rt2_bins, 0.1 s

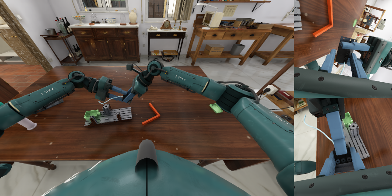R 471 104 206, -11 68 -72, 99 4 -11, 35. L 472 123 214, -2 -88 -47, 13 -46 88, 37. Base. Head 0 45. Camera 111 0 563, 71 0 -71, 0 -100 0

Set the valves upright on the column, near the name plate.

0 128 128 128 128 128 128 196 128 127 127 128 128 128 170 128 128 128 128 128
